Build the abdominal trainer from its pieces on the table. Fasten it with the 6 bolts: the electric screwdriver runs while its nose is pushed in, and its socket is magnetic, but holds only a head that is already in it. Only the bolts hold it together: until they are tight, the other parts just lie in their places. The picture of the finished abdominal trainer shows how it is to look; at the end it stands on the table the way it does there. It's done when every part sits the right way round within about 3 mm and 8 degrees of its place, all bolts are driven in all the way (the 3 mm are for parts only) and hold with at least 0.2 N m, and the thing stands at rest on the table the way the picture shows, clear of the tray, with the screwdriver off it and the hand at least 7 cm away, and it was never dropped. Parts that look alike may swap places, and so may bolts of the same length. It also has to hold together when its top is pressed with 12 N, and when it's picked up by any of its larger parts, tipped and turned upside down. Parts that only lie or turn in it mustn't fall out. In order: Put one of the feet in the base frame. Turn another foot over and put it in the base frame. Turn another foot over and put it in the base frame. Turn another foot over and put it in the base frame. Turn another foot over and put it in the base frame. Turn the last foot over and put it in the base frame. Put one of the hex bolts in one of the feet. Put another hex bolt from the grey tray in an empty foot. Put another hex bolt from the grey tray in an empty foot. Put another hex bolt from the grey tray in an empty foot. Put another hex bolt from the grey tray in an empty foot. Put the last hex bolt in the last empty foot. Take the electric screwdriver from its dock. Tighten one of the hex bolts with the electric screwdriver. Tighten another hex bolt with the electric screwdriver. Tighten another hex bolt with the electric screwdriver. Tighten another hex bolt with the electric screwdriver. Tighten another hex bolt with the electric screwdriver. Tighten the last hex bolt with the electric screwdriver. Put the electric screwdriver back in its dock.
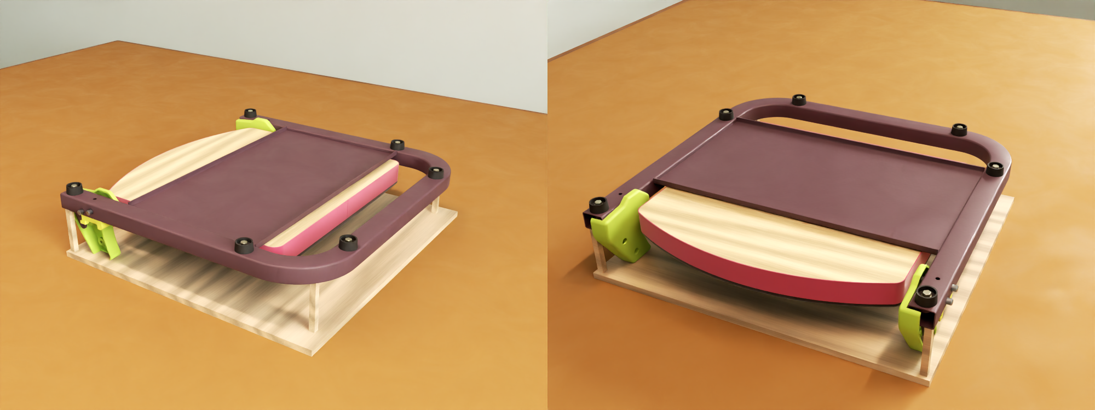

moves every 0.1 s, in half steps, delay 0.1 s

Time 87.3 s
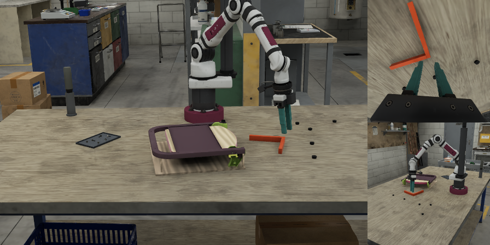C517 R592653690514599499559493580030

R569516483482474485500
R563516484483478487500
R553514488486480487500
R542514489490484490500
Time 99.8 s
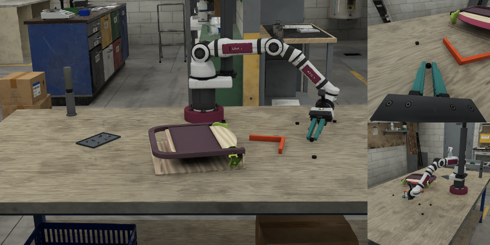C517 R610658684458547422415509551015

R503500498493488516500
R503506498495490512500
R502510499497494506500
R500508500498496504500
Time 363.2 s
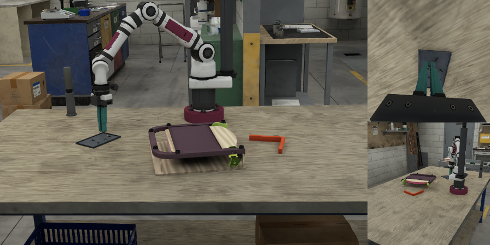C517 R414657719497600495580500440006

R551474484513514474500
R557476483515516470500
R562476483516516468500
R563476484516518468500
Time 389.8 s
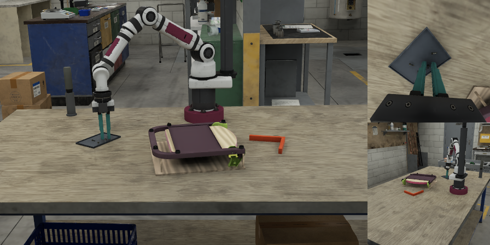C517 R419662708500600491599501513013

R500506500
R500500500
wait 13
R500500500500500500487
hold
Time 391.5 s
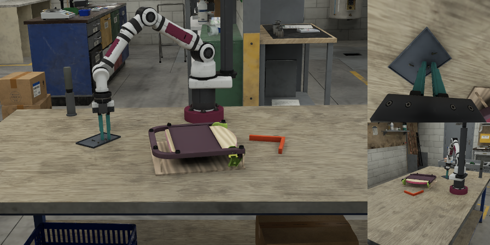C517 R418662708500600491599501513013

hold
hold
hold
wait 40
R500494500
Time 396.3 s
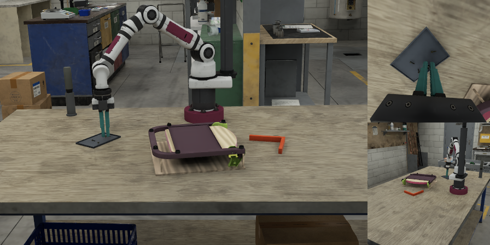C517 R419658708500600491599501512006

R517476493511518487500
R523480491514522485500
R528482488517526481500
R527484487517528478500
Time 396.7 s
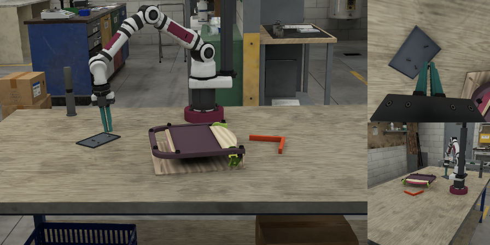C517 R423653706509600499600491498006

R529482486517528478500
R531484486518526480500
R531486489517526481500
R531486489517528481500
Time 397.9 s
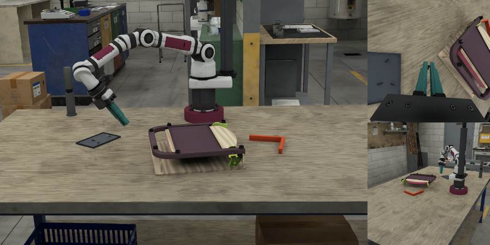C517 R442644699555582516568466435006

R529490483518528480500
R528490484517528481500
R529488483516526479500
R529486483516526479500
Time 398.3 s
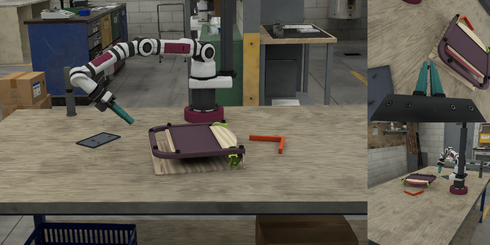C517 R448641695569571513549467419006

R527488482517528478500
R527488482518528480500
R527488482518528480500
R528488481517528478500
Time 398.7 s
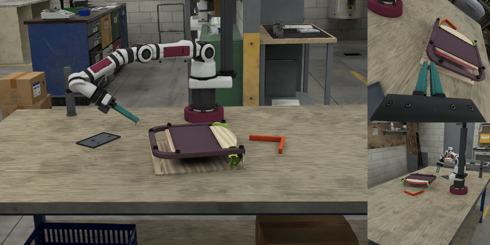C517 R454638691580559507528473408006

R527490482516528479500
R526492480517528481500
R527492479517528481500
R527494479517526481500
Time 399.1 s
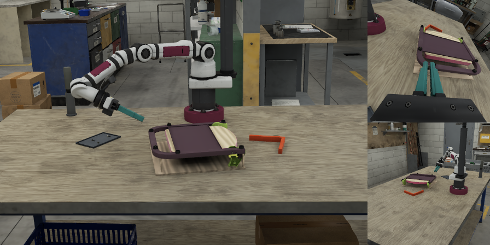C517 R460636687588547496505482402006

R524494481517526481500
R520496483516524484500
R519498484513522486500
R515502486510518490500
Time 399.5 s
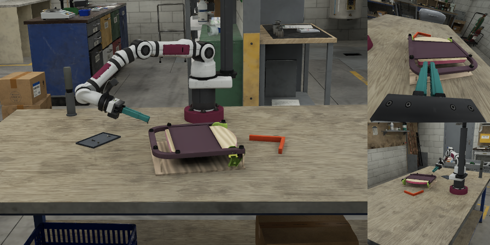C517 R466635683592536485486495401006

R510508490508514491500
R507512492507510492500
R504516495
R502514499
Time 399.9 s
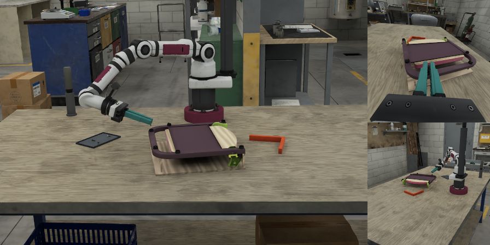C517 R468637681593531478477502403006

R500508500
hold
hold
hold
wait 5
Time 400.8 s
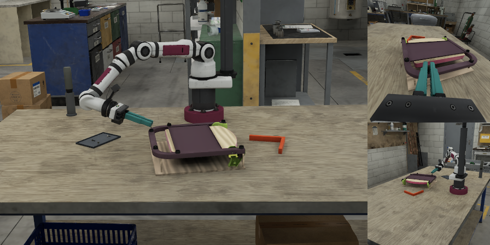C517 R468638681593531478477501403006

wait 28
R500502500
hold
R502504499
hold
R501502502
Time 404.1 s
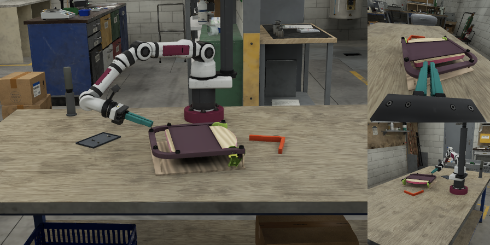C517 R468639681593531478477501403006

R499502503
R500504500
hold
R500502500
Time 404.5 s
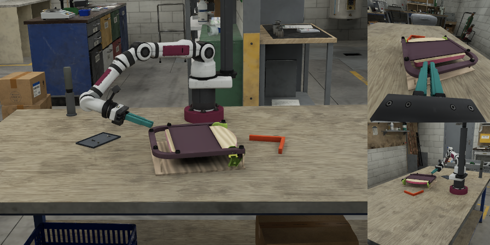C517 R468640681593531478477501403006

R500502500
R500502500
R500502500
R500504500
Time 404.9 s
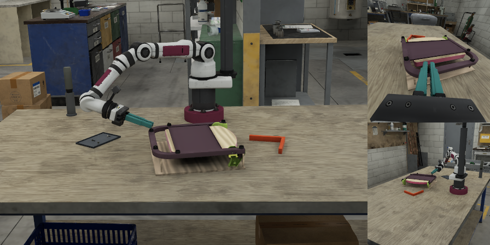C517 R468640681593531478477501403006

hold
R500502500
R501502502
R501504502
hold
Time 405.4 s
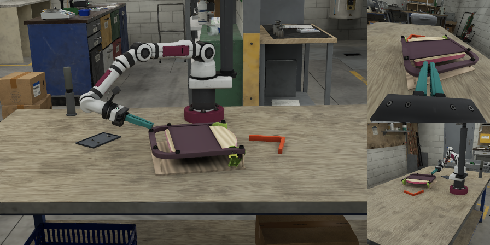C517 R468641681593531478477501403006

R500504500
hold
hold
R500502500
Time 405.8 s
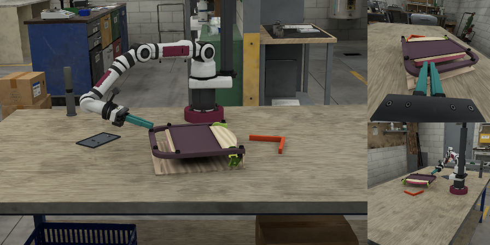C517 R468641681593530478477501403006

hold
R500500500
hold
hold
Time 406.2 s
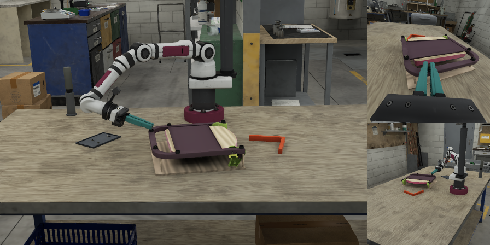C517 R468641681593531478477501403006

hold
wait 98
R500500500500500500514
R500500500500500500505
hold
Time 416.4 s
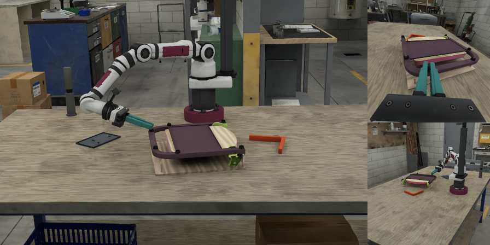C517 R468641681593531478477501403006

hold
R500492500
R500480500
R498478501497498502500
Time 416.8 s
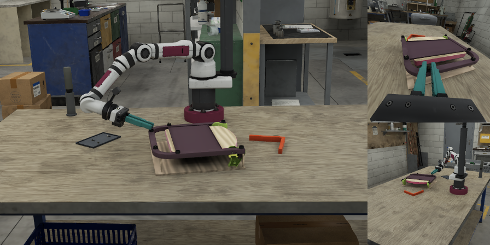C517 R468641681593531478477501403011

R492484502492496507500
R487494505487494510500
R482500506480490514500
R479502508476486519505
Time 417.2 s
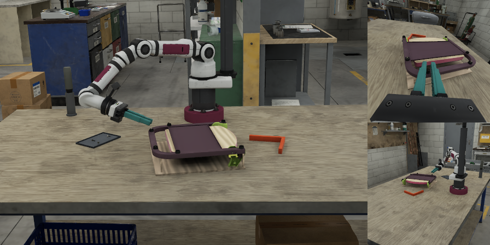C517 R467637682592534479479495402011

R477504509474484520500
R476506510473484521500
R477508511473482521497
R477508511473482521500
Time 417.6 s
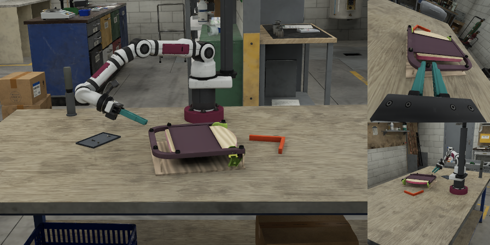C517 R462638683589542481491475403016

R476508510473482521500
R474506511473480521507
R475504512474478520500
R476506514474478520500
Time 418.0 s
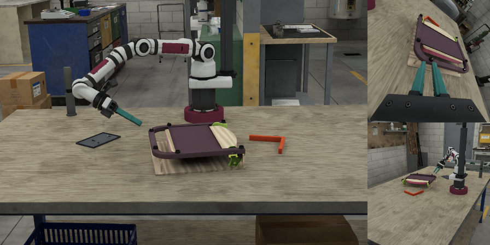C517 R457640686584552484509457410016

R477508516474478520500
R476508514474478520500
R475510512476478519500
R473510509477476520500
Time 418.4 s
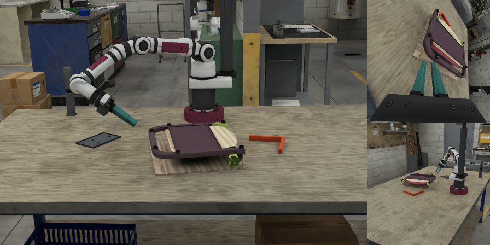C517 R451641688579560486530443423013

R474508506477476520500
R475508508476476519500
R474510511478474518500
R474510511479474519500
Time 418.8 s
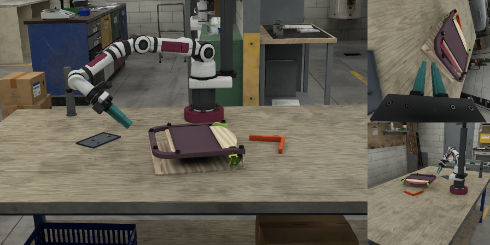C517 R446643690572568488550437440013

R474508511479474519500
R472508512478472518500
R474508511480472517500
R474508511481472518500
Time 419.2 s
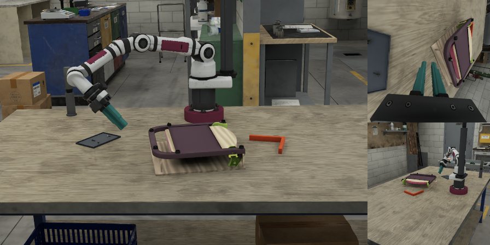C517 R440645692565576490568437462013

R474508511481472518500
R474508511481470518500
R476508510482470517500
R474508511483470519500
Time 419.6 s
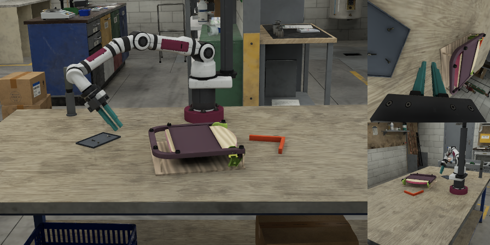C517 R435647695557582491581442487013

R474510511485470518500
R474510511485468518500
R474508511484468516500
R474508511484468516500
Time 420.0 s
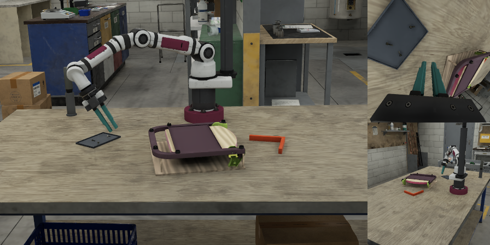C517 R429649697548587493587453512013

R476510510487468517500
R474510511487468517500
R474508511488468516500
R474506511488468516500
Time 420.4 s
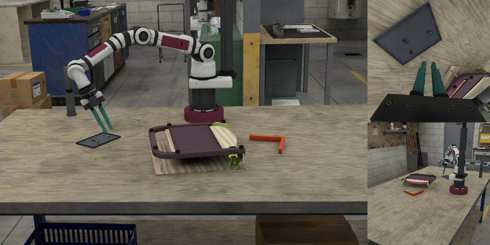C517 R424651699539592494586466537013

R472506512489466518500
R471508510489466518500
R471508510491466517500
R473508509493466516500
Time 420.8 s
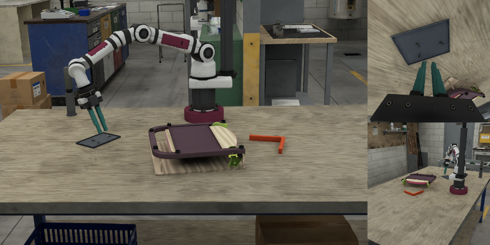C517 R418652701530595494578479559013

R471508510493466516500
R471510510493466516500
R472510512493466516500
R474510511495468515500
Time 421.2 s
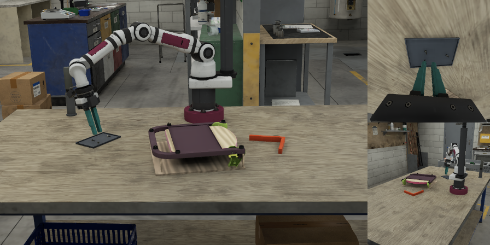C517 R413654704521598495562491578013

R477508509495470515500
R483508507495474512500
R485508506496478509500
R487512505500484507500
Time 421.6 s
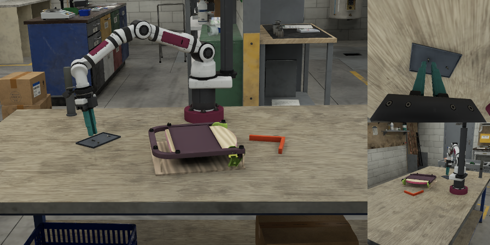C517 R408656706512599495544499590013

R490518503500490504500
R497516502499494503500
R498508501
hold
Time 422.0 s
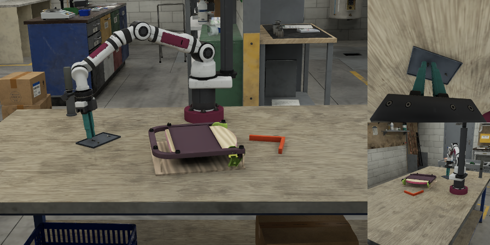C517 R406659707509599495536501593013

hold
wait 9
R500502500500498500500
R501504497500496500500
R500506496500494500500
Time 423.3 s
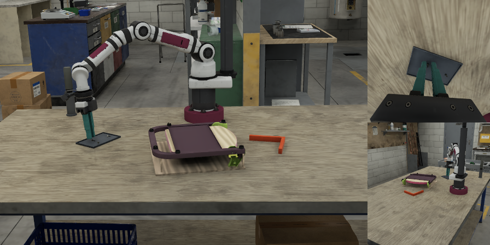C517 R406660707509599495536501593013

R501506497
R500506500
R500506500
R500508500
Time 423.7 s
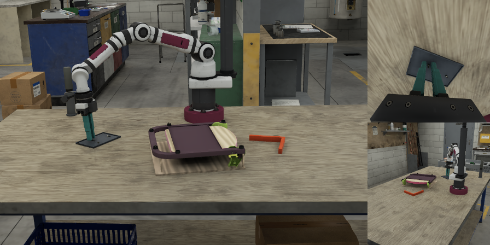C517 R406661706509599495533501594013

R500506500
R500506500
R499506498
R499506498
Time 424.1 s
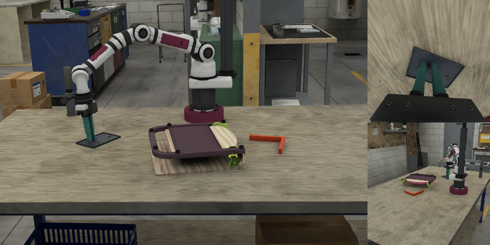C517 R406662706509599495533501594013

R500500500
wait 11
R500500500500500500487
hold
hold
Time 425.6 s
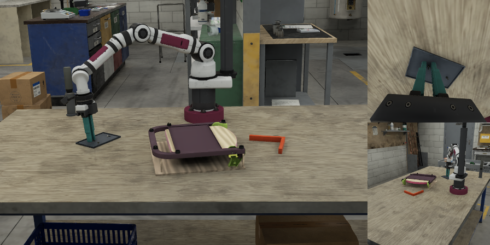C517 R406662706509599495533501594013

hold
hold
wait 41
R500492500
R500480500
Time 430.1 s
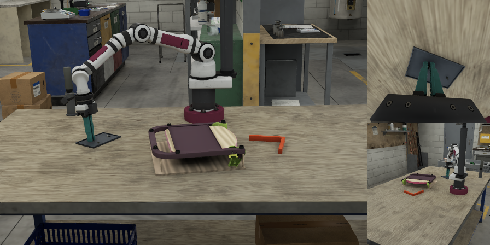C517 R406662706509599495533501594006

R503470498501498502500
R508466493500498504500
R521462481501496509500
R535460465500494516500
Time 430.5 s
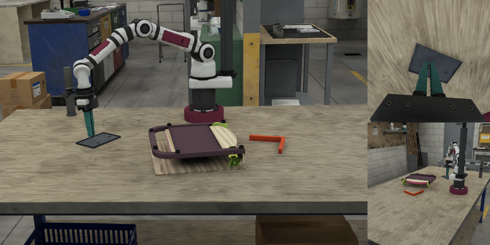C517 R407656705506600495532502595006

R550462450502492524500
R560468440502490527500
R568472435501488530500
R573474434499488531500
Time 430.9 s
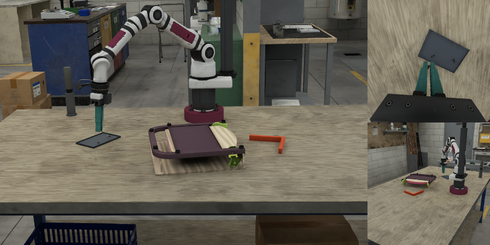C517 R418649694488599496525506597006

R571476435499488531500
R567476436501488530500
R566476434501488530500
R567476436499488531500
